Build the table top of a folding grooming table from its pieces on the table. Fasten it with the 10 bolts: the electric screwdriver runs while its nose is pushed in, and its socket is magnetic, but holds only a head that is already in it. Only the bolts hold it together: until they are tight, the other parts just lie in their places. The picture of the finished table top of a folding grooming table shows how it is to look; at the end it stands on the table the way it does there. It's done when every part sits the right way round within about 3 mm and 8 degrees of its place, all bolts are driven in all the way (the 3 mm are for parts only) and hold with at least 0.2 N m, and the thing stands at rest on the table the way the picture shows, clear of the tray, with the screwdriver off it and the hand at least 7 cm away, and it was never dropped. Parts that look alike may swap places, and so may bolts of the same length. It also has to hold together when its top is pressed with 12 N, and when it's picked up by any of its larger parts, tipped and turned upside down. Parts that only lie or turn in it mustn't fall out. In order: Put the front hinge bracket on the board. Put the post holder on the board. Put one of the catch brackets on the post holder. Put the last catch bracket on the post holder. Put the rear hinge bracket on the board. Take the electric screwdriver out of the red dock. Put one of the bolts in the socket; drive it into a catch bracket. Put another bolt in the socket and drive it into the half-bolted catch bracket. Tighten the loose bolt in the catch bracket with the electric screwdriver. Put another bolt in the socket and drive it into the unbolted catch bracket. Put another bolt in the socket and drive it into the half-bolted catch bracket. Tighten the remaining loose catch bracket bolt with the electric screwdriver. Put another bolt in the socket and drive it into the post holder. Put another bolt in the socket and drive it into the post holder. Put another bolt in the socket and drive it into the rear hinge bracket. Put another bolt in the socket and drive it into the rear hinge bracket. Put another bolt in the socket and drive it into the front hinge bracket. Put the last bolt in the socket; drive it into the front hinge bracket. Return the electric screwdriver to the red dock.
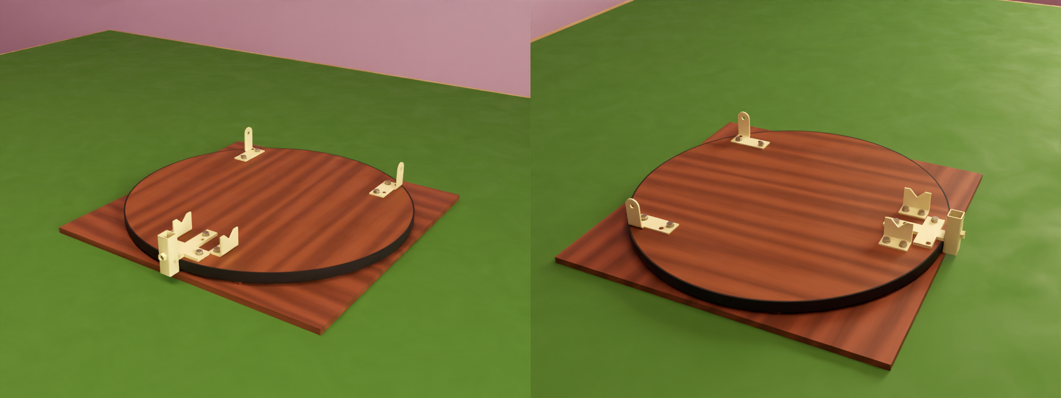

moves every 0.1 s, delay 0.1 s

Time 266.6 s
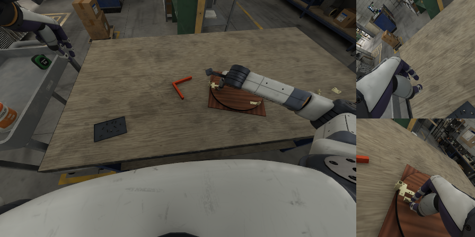C560 R561622369498599513534489594000t515535624i517551625m506544568r490541560l479541555e622576291 L412560346500600500513500401004t515467624i516439625m506457574r490460566l479461559e365536259

hold
hold
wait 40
Rt500497500i499509500m500500502r500500502l500500502
Rt500496500m500500504l500499503
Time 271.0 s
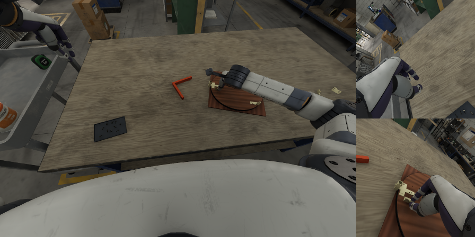C560 R561622369498599513534489594000t515535624i517552626m506544568r490541560l479541555e622576291 L412560346500600500513500401004t515467624i516439625m506457574r490460566l479461559e365536259

Rt500499500m500500505r500499504l500499504
Rm500500502r500499504
Rm500500502
hold
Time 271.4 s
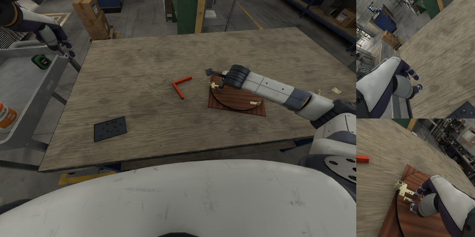C560 R561622369498599513534489594004t515534624i516560625m506544573r490540565l479540559e622576291 L412560346500600500513500401004t515467624i516439625m506457574r490460566l479461559e365536259

R500498500r500500501
R500496499
R500487498
R500477498
R501464499
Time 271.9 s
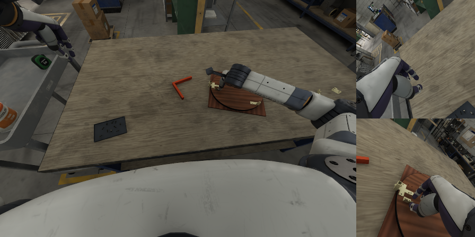C560 R561621368498599512534489594003t515534624i516560625m506544574r490540566l479540559e622576291 L412560346500600500513500401004t515467624i516439625m506457574r490460566l479461559e365536259

R501454499499498500500
R501447498498493499500
R501445497497488498500t500499500
R500444496496485498500
